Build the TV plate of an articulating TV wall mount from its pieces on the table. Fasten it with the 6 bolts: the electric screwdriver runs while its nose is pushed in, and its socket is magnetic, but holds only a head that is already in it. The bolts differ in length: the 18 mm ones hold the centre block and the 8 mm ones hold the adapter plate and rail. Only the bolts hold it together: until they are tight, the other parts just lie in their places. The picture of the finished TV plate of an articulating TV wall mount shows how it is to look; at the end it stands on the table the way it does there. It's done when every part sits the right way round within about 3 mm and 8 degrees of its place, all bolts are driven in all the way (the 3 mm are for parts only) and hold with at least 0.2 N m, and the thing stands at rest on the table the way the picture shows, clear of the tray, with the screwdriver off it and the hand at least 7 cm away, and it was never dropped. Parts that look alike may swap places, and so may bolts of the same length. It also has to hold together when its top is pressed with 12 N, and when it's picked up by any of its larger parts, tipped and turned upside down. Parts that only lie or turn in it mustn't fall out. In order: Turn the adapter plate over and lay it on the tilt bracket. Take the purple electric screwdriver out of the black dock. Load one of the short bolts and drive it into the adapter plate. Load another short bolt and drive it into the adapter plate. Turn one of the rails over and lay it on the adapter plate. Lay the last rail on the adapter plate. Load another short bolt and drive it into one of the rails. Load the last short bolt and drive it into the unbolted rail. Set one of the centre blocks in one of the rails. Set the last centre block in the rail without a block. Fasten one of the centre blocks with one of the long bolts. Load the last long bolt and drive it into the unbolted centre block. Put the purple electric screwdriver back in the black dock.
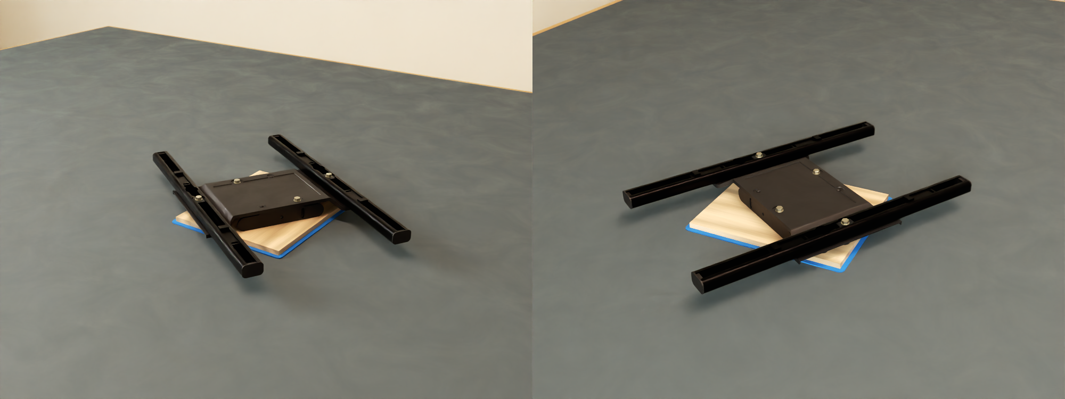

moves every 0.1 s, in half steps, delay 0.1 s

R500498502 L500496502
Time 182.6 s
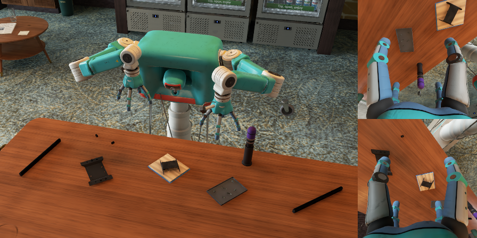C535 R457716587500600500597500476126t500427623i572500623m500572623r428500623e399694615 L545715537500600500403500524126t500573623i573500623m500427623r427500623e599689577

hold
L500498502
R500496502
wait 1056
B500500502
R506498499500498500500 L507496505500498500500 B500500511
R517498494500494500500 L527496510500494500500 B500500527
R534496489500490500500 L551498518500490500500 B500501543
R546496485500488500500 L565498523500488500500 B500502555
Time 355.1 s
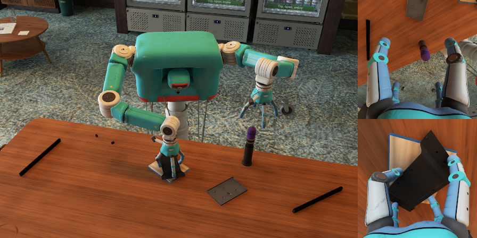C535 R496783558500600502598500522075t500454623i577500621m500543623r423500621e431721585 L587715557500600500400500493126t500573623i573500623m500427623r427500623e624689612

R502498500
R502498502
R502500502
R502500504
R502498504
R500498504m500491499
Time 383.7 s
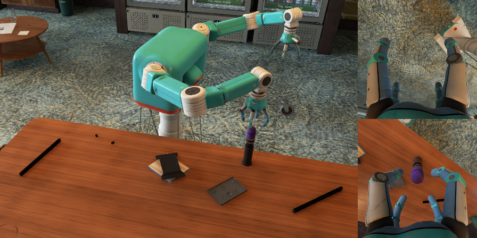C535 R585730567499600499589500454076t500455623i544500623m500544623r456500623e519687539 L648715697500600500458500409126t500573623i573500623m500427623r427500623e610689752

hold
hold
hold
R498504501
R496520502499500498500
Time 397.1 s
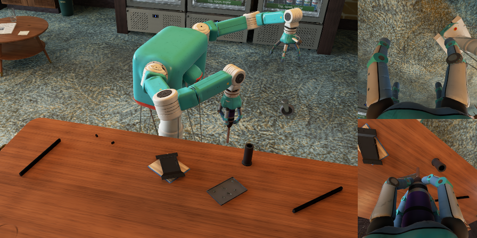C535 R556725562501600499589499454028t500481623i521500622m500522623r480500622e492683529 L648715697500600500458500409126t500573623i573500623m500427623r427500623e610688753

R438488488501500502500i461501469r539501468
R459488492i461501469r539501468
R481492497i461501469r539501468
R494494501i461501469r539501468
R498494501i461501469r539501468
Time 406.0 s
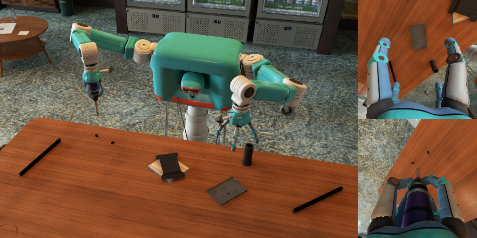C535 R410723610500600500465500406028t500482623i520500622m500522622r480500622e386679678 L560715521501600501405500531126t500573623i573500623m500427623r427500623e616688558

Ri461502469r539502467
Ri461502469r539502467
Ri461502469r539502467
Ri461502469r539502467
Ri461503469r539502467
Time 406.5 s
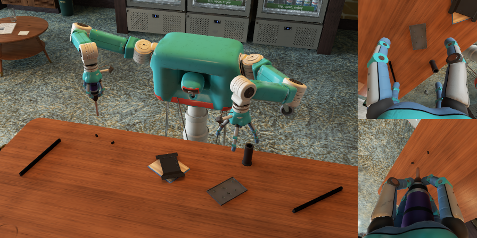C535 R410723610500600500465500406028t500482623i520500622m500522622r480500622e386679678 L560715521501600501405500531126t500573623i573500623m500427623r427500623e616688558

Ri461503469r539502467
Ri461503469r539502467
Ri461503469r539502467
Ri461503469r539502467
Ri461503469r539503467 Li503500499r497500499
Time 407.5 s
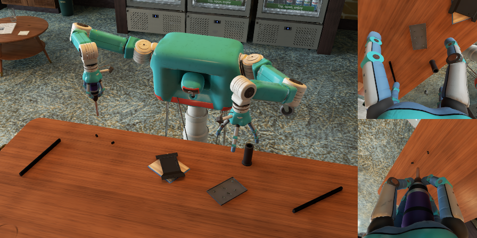C535 R410723610500600500465500406028t500482623i520500622m500522622r480500622e386679678 L560715521501600501405500531126t500573623i589500614m500427623r411500614e616688559

Ri461503469m500458465r539503467 Li505500496r495500496
Ri461503469r539503467
Ri461503469r539503467 Li501500499r499500499
Ri461503469m500459466r539503467
Ri461503469r539503467
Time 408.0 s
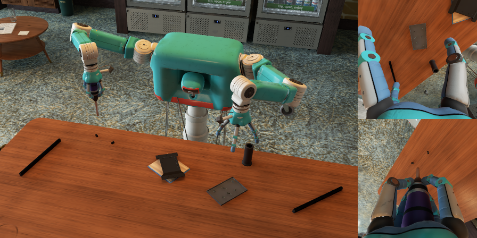C535 R410723610500600500465500406028t500482623i520500622m500522622r480500622e386679678 L560715521501600501405500531126t500573623i596500609m500427623r404500609e616688559

Ri461503469r539503467
Ri461503469m500458465r539503467 L501500504
Ri461503469r539503467 L501516504500498500500e509500504
Ri461503469r539503467 L503534503500496500500e518496505
Rt500528482i461503469m500459466r539503467e501494502 L504548505500496500500e521496507
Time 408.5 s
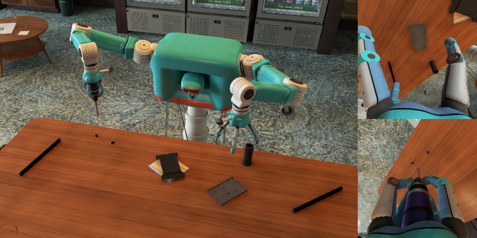C535 R410724610500600501465500406028t500482623i520500622m500522622r480500622e386679678 L560719521501600501404500530126t500573623i596500609m500427623r404500609e617688559

Ri461503469r539503467 L502556508498496501500
Ri461503469m500458465r539503467 L504560507500494500500
Ri461503469r539503467 L502554506
Ri461503469r539503467 L502558508500496500500
Ri461503469r539503467 L502558508498494501500
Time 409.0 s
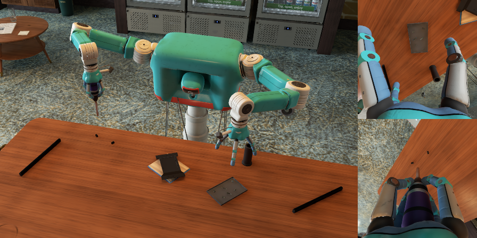C535 R410723610500600500465500406028t500482623i520500622m500522622r480500622e386678678 L561735523501600501403501526126t500573623i596500609m500427623r404500609e621692560

Ri461503469r539503467 L502558506
Ri461503469r539503467 L504558505501496502500
Ri461503469r539503467 L504558505501494502500
Ri461503469r539503467 L504556505
Ri461503469r539503467 L502556506500496500500
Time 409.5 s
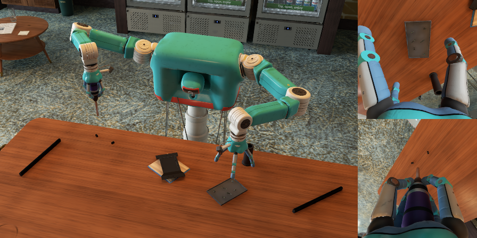C535 R410723610500600500465500406028t500482623i520500622m500522622r480500622e386678678 L561752524500600500402500521126t500573623i596500609m500427623r404500609e624700560

Ri461503469r539503467 L501552504500494500500
Ri461503469r540503467 L501544504
Ri461503469r540503467 L501530504498498501500
Ri461503469r539503467 L501514504
Ri461503469r539503467
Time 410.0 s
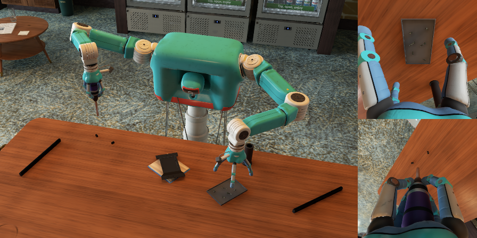C535 R410723610500600500465500406028t500482623i520500622m500522622r480500622e386678678 L561764525500600500402500518126t500573623i596500609m500427623r404500609e624707561

Ri461503469r540503467
Ri461503469r540503467
Ri461503469r540503467
Ri461503469r540503467
Ri461503469r540503467
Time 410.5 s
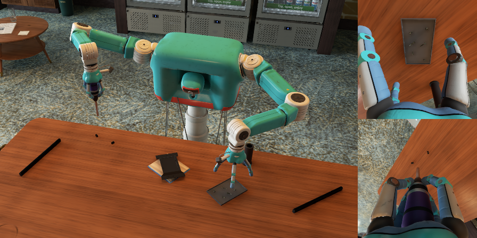C535 R410723610500600500465500406028t500482623i520500622m500522622r480500622e386678678 L561764525500600500402500518126t500573623i596500609m500427623r404500609e624707561

Ri461503469r540503467
Ri461503469r540503467
Ri461503469r540503467
Ri461503469r540503467
Ri461503469r540503467
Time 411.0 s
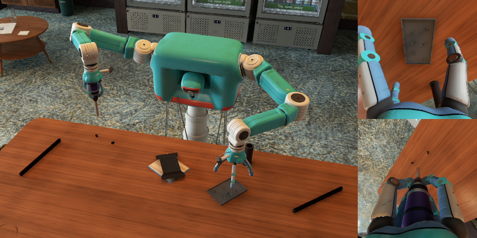C535 R410723610500600500465500406028t500482623i520500622m500522622r480500622e386678678 L561764525500600500402500518126t500573623i596500609m500427623r404500609e624707561

Ri461503469r540503467
Ri461503469r540503467
Ri461503469r540503467
Ri461503469r540503467
Ri461503469r540503467
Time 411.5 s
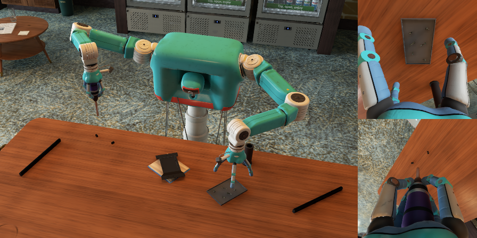C535 R410723610500600500465500406028t500482623i520500622m500522622r480500622e386678678 L561764525500600500402500518126t500573623i596500609m500427623r404500609e624707561

Ri461503469r540503467
Ri461503469r540503467
Ri461503469r540503467
Ri461503469r540503467
Ri461503469r540503467
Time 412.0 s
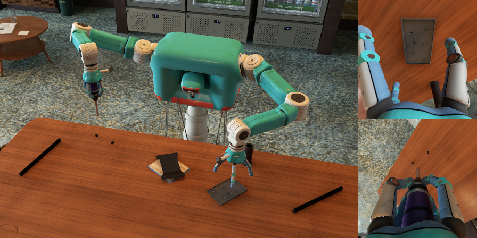C535 R410723610500600500465500406028t500482623i520500622m500522622r480500622e386678678 L561764525500600500402500518126t500573623i596500609m500427623r404500609e624707561

Ri461503469r540503467
Ri461503469r540503467
Ri461503469r540503467
Ri461503469r540503467
Ri461503469r540503467
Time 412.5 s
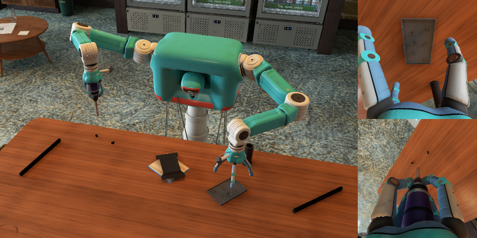C535 R410723610500600500465500406028t500482623i520500622m500522622r480500622e386678678 L561764525500600500402500518126t500573623i596500609m500427623r404500609e624707561

Rt500527483i461503469r540503467
Ri461503469r540503467
Ri461503469r540503467
Ri461503469r540503467
Ri461503469r540503467
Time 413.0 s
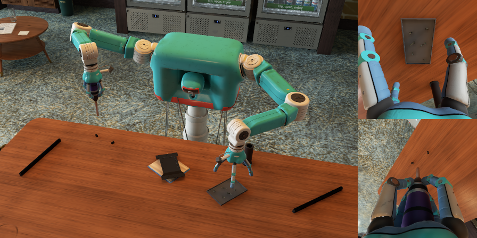C535 R410723610500600500465500406028t500481623i520500622m500522622r480500622e386678678 L561764525500600500402500518126t500573623i596500609m500427623r404500609e624707561

Ri461503469r540503467
Ri461503469r540503467
Ri461503469r540503467
Ri461503469r540503467
Ri461503469r540503466
Ri461503469r540503466
Ri461503469r540503466
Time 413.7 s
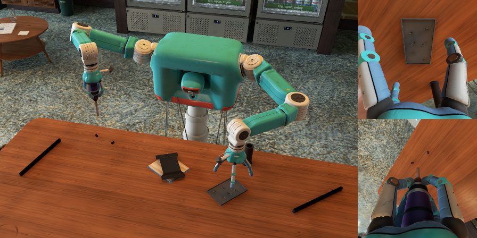C535 R410723610500600500465500406028t500481623i520500622m500522622r480500622e386678678 L561764525500600500402500518126t500573623i596500609m500427623r404500609e624707561

Ri461503469r540503466
Ri461503469r540503466
Ri461503469r540503466
Ri461503469r540503466
Ri461504469r540503466
Ri461504469r540503466
Ri461504469r540503466
Ri461504469r540503466
Ri461504469r540503466
Ri461504469r540503466
Ri461504469r540503466
Ri461504469r540503466
Ri461504469r540503466
Ri461504469r540503466
Ri461504469r540503466
Ri461504469r540503466
Ri461504469r540503466
Ri461504469r540503466
Ri461504469r540503466
Ri461504469r540503466
Ri461504469r540503466
Ri461504469r540503466
Ri461504469r540503466
Ri461504469r540504466
Ri461504469r540504466
Ri461504469r540504466
Ri461504469r540504466
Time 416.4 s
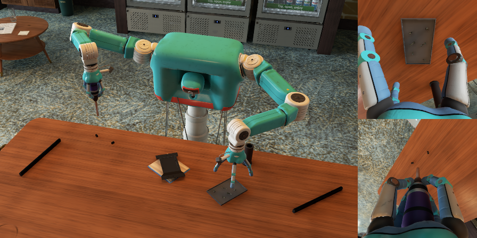C535 R410723610500600500465500406028t500481623i520500622m500522622r480500622e386678678 L561764525500600500402500518126t500573623i596500609m500427623r404500609e624707561

Ri461504469r540504466
Ri461504469r540504466
Ri461504469r540504466
Ri461504469r540504466
Ri461504469r540504466
Ri461504469r540504466
Ri461504469r540504466
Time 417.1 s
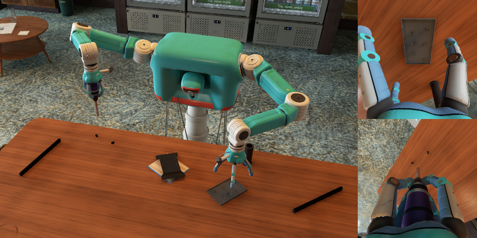C535 R410723610500600500465500406028t500481623i520500622m500522622r480500622e386678678 L561764525500600500402500518126t500573623i596500609m500427623r404500609e624707561

Ri461504469r540504466
Ri461504469r540504466
Ri461504469r540504466
Ri461504469r540504466
Ri461504469r540504466
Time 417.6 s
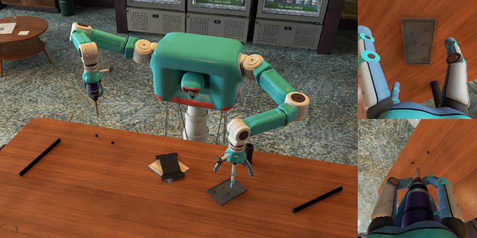C535 R410723610500600500465500406028t500481623i520500622m500522622r480500622e386678678 L561764525500600500402500518126t500573623i596500609m500427623r404500609e624707561

Ri461504469r540504466
Ri461504469r540504466
Rt500526484i461504469r540504466
Ri461504469r540504466
Ri461504469r540504466
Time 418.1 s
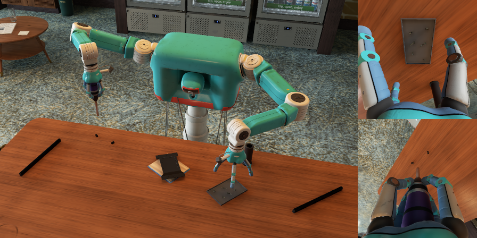C535 R410723610500600500465500406028t500481623i520500622m500522622r480500622e386678678 L561764525500600500402500518126t500573623i596500609m500427623r404500609e624707561

Ri461504469m500458464r540504466
Ri461504469r540504466
Ri461504469r540504466
Ri461504469m500458465r540504466
Ri461504469r540504466
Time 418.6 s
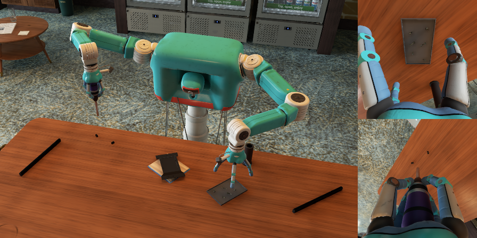C535 R410723610500600500465500406028t500481623i520500622m500522622r480500622e386678678 L561764525500600500402500518126t500573623i596500609m500427623r404500609e624707561

Ri461504469r540504466
Ri461504469r540504466
Ri461504469r540504466
Ri461504469r540504466
Ri461504469r540504466
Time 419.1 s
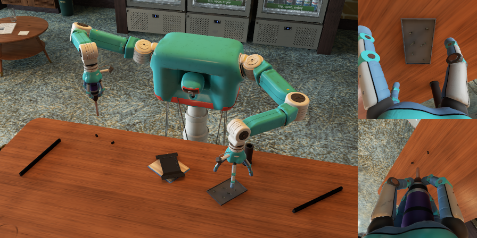C535 R410723610500600500465500406028t500481623i520500622m500522622r480500622e386678678 L561764525500600500402500518126t500573623i596500609m500427623r404500609e624707561

Ri461504469r540504466
Ri461504469r540504466
Ri461504469r540504466
Ri461504469r540504466
Ri461504469r540504466
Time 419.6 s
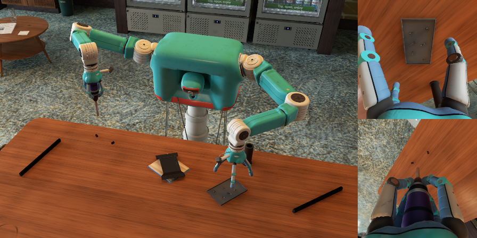C535 R410723610500600500465500406028t500481623i520500622m500522622r480500622e386678678 L561764525500600500402500518126t500573623i596500609m500427623r404500609e624707561

Ri461504469r540504466
Ri461504469r540504466
Ri461504469r540504466
Ri461504469r540504466
Ri461504469r540504465
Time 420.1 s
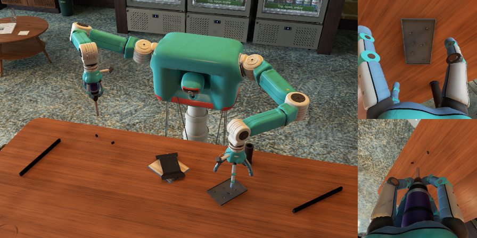C535 R410723610500600500465500406028t500481623i520500622m500522622r480500622e386678678 L561764525500600500402500518126t500573623i596500609m500427623r404500609e624707561

Ri461504469r540504465
Ri461504469r540504465
Ri461504469r540504465
Ri461504469r540504465
Ri461504469r540504465
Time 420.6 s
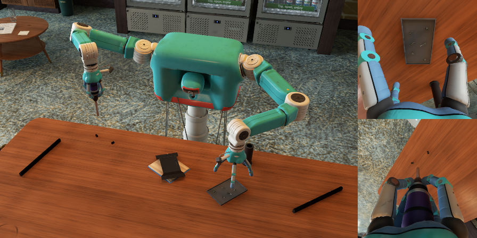C535 R410723610500600500465500406028t500481623i520500622m500522622r480500622e386678678 L561764525500600500402500518126t500573623i596500609m500427623r404500609e624707561

Ri461504469r540504465
Ri461504469r540504465
Ri461504469r540504465
Ri461504469r540504465
Ri461504469r540504465
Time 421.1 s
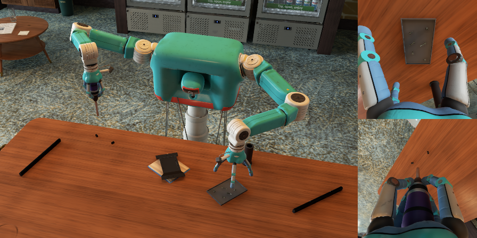C535 R410723610500600500465500406028t500481623i520500622m500522622r480500622e386678678 L561764525500600500402500518126t500573623i596500609m500427623r404500609e624707561

Ri461504469r540504465
Ri461504469r540504465
Ri461504469r540504465
Ri461504469r540504465
Ri461504469r540504465
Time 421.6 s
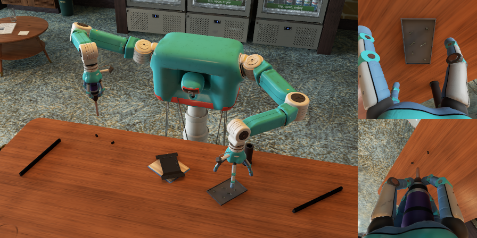C535 R410723610500600500465500406028t500481623i520500622m500522622r480500622e386678678 L561764525500600500402500518126t500573623i596500609m500427623r404500609e624707561

Ri461504469r540504465
Ri461504469r540504465
Ri461504469r540504465
Ri461504469r540504465
Ri461504469r540504465
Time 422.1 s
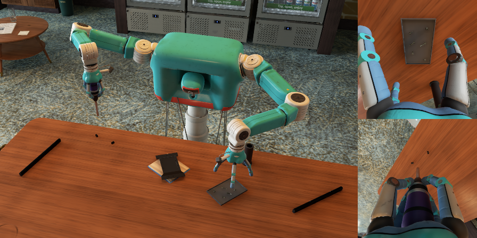C535 R410723610500600500465500406028t500481623i520500622m500522622r480500622e386678678 L561764525500600500402500518126t500573623i596500609m500427623r404500609e624707561

Ri461504469r540504465
Ri461504469r540504465
Ri461504469m500458464r540504465
Ri461504469r540504465
Ri461504469r540504465
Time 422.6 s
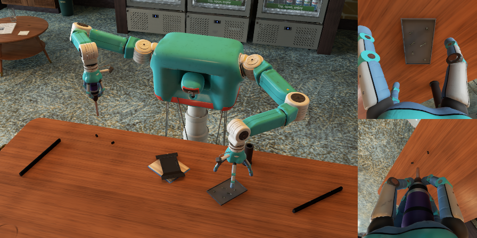C535 R410723610500600500465500406028t500481623i520500622m500522622r480500622e386678678 L561764525500600500402500518126t500573623i596500609m500427623r404500609e624707561

Ri461504469r540504465
Ri461504469r540504465
Ri461504469r540504465
Ri461504469r540504465
Ri461504469r540504465
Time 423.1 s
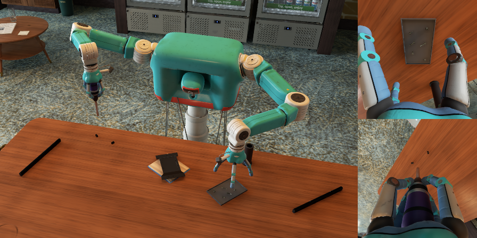C535 R410723610500600500465500406028t500481623i520500622m500522622r480500622e386678678 L561764525500600500402500518126t500573623i596500609m500427623r404500609e624707561

Ri461504469r540504465
Ri461504469r540504465
Ri461504469r540504465
Ri461504469r540504465
Ri461504469r540504465
Ri461504469r540504465
Ri461504469r540504465
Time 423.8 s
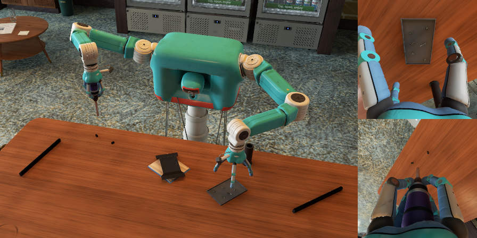C535 R410723610500600500465500406028t500481623i520500622m500522622r480500622e386678678 L561764525500600500402500518126t500573623i596500609m500427623r404500609e624707561

Ri462504469r540504465
Ri462504469r540504465
Ri461505469r540504465
Ri461505469r540504465
Ri462505469r540504465
Ri462505469r540504465
Ri462505469r540504465
Rt500526485i462505469r540504465
Ri462505469r540504465
Ri462505469r540504465
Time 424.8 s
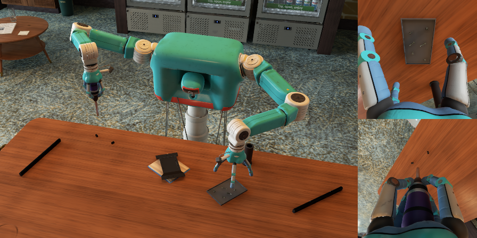C535 R410723610500600500465500406028t500481623i520500622m500522622r480500622e386678678 L561764525500600500402500518126t500573623i596500609m500427623r404500609e624707561

Ri462505469r540504465
Ri462505469r540504465
Ri462505469r540504465
Ri462505469r540504465
Ri462505469r540504465
Ri462505469r540504465
Ri462505469r540504465
Ri462505469r540504465
Ri462505469r540504465
Ri462505469r540504465
Ri462505469r540504465
Ri462505469r540504465
Ri462505469r540504465
Ri462505469r540504465
Ri462505469r540504465
Ri462505469r540504465
Ri462505469r540504465
Ri462505469r540504465
Ri462505469r540504465
